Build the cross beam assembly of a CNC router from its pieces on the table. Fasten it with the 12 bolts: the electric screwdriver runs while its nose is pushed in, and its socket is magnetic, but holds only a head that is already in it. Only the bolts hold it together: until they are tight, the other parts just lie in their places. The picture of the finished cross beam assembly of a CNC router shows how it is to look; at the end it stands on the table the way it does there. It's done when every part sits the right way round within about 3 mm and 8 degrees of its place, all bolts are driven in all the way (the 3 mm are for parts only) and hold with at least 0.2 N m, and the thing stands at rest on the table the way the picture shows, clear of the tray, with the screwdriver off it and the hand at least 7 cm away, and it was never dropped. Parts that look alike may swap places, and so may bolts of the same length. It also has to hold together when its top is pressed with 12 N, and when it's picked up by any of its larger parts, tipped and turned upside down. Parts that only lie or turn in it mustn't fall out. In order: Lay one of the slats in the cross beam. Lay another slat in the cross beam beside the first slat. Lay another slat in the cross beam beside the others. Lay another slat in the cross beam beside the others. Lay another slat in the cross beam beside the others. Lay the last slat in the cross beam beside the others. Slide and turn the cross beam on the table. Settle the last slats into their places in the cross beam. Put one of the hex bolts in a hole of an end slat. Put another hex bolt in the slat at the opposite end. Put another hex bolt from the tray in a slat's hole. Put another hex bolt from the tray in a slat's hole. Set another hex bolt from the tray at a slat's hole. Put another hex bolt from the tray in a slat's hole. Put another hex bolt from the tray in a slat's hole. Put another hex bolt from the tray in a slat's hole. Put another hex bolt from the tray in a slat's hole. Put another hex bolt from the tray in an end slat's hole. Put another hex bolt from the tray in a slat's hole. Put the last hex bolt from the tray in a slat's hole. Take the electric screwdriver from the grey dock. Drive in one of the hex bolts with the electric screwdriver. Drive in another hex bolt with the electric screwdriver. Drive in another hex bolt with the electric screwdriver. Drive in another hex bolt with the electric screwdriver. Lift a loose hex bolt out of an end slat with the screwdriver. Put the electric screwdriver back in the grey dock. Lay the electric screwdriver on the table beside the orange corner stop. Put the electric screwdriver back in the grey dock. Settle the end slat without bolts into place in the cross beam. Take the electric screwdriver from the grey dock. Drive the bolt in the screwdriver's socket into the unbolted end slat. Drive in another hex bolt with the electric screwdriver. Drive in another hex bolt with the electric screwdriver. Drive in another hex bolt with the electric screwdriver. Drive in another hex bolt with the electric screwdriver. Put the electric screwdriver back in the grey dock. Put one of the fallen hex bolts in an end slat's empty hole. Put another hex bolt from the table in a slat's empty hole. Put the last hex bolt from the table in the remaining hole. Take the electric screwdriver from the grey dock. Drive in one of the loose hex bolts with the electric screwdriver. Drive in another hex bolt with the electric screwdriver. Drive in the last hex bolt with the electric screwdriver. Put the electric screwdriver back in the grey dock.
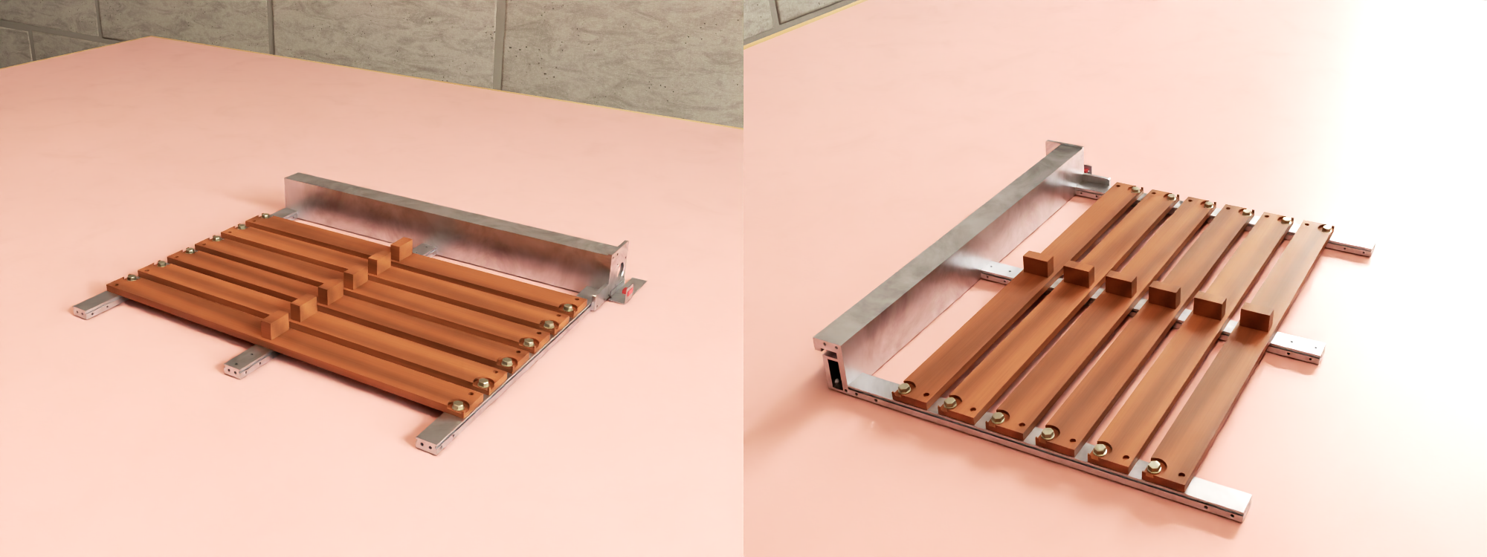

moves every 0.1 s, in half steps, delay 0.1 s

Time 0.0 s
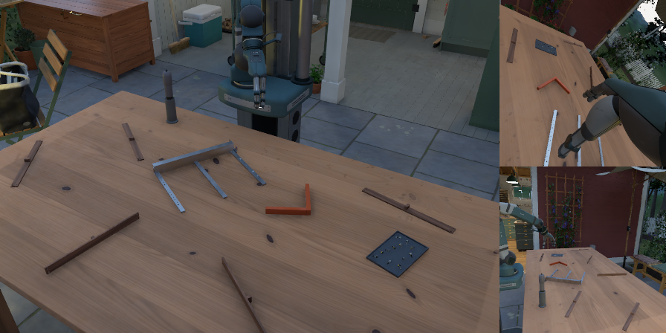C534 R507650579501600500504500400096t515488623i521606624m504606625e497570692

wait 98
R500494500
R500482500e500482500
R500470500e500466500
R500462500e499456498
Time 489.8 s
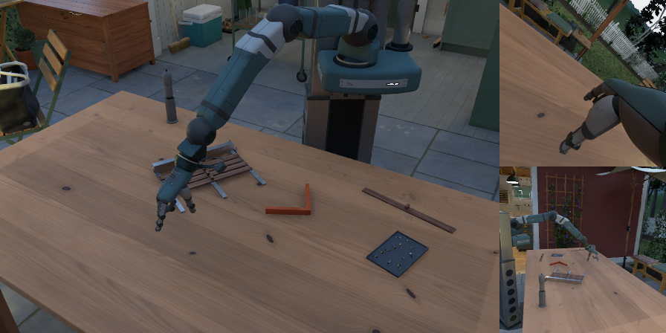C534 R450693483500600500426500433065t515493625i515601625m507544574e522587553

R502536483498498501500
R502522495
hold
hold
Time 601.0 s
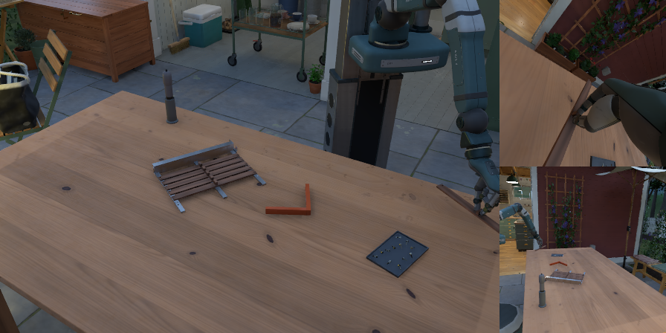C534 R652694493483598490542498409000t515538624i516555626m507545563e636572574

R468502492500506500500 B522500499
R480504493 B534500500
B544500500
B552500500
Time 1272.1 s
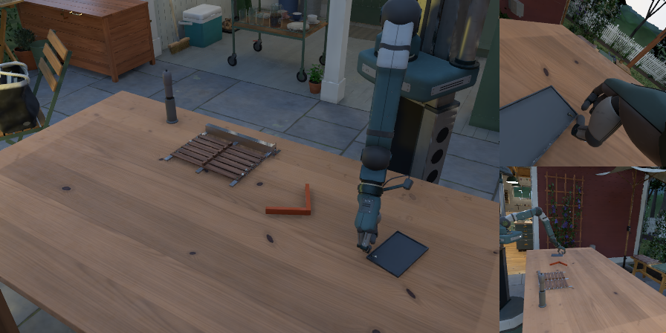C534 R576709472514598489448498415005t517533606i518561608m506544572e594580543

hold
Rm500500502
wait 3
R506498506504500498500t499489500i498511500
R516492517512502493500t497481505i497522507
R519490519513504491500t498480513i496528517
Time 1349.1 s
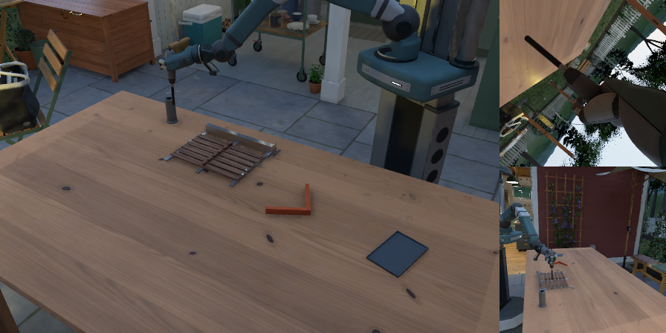C534 R422646644426513566434509425000t535561604i520536570m505535571e542572625

R539498408499486498500
R542500409499486498500
R546500409499486498500
R549500410499486498500
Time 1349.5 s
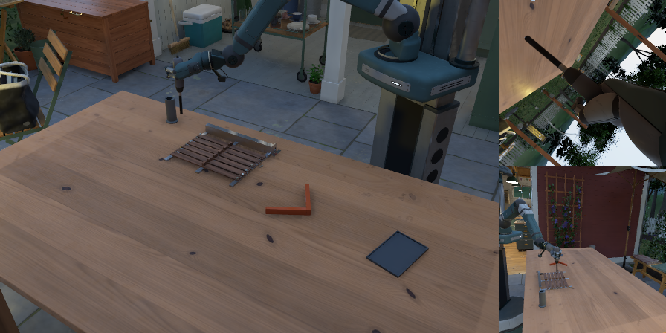C534 R430646623420513558442509419000t535561604i520536570m505535570e546565617

R552500411499486498500
R556498413499486498500
R559498416498486496500
R563498418501486497500i499510488
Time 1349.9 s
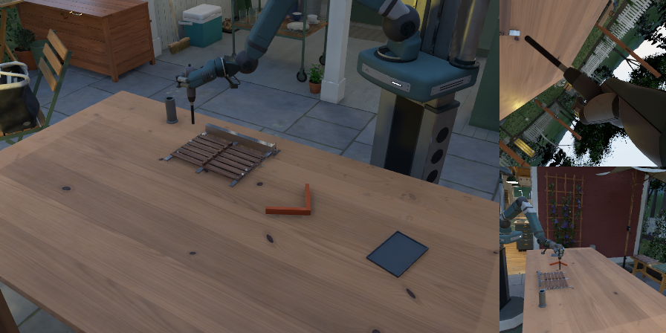C534 R441646604414514549452509413000t535561604i520536570m505534570e550559610

R567498421501484497500
R567500423499484498500
R568500425499484498500m500509486
R572502427499484498500
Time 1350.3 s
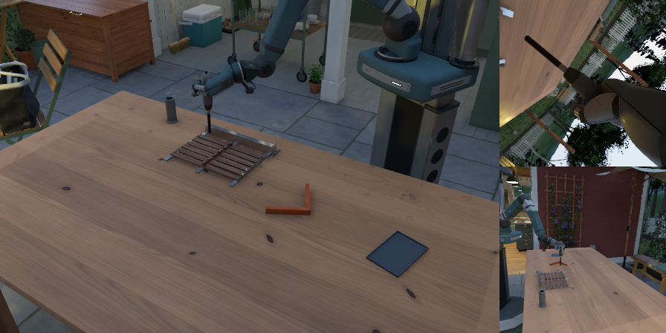C534 R455646586409515539462510408000t535562604i519536570m505535570e555554603

R575508428499484498500
R570526435499484498500
R558546448499488498500
R536566469499492498500
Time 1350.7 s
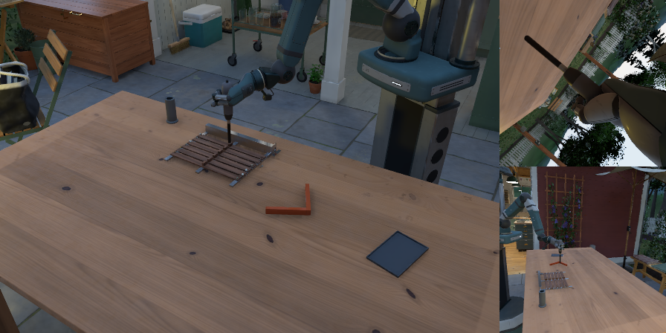C534 R471648571405516528473510404000t535562604i519536570m505535571e559552596

R517576489
R505572497
R501558497i500510488
R501544497
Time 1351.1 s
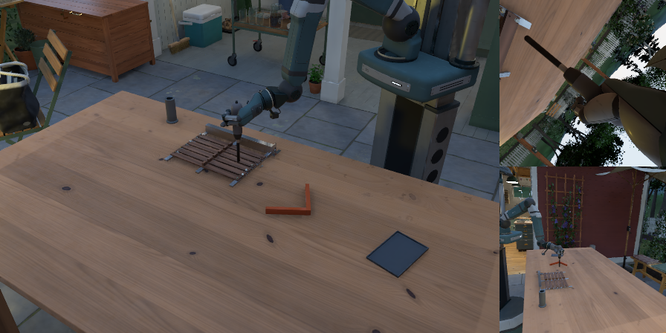C534 R475663567405516525476510403000t535562604i519536570m505535571e553563591

R504532498
R502518499
hold
hold
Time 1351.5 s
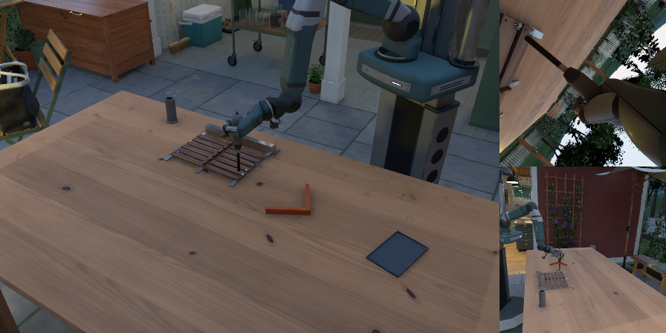C534 R475671567404516525476510403000t535562604i520536570m505535571e550569589

hold
R502498499
hold
R502498499502500499500
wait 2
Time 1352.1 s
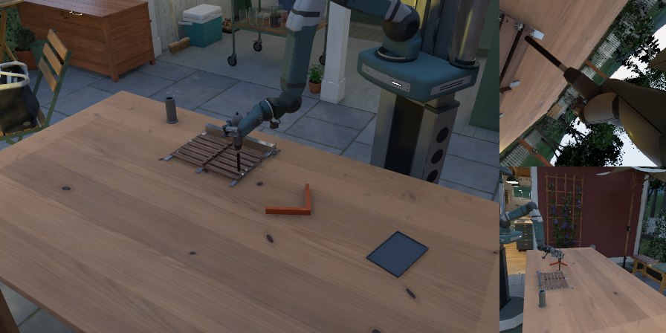C534 R476671567404516525477511403000t535562604i520536570m505535571e550569589

R500500500499500498500
hold
R500498500
R497498499
R485502497
R477506494500500500500
R479510495
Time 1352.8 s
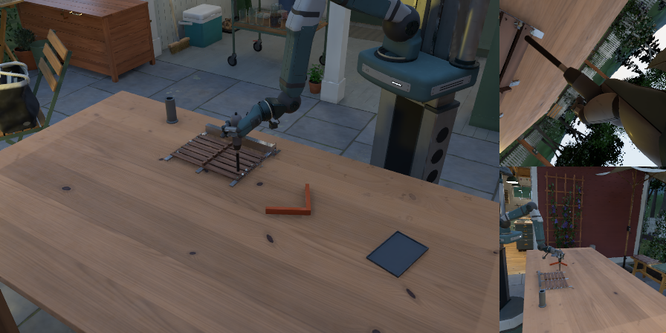C534 R474671567405516525476511403000t535562604i520536570m505535571e549570589

R487510498
R496506497i501510488
hold
Rt499503498
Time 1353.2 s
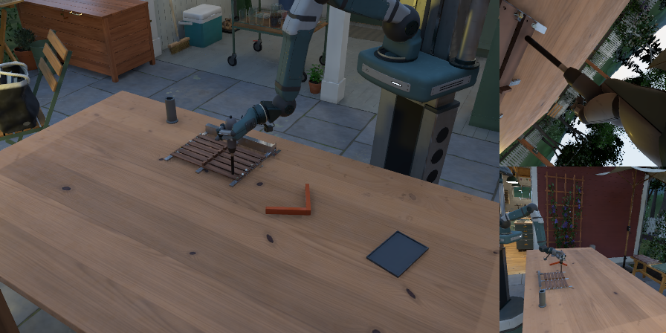C534 R471673566405516525476511404000t535562604i520536570m506535571e548572589

R500498500
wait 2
Ri500510488
R500500500
hold
R501502502
Ri499510488
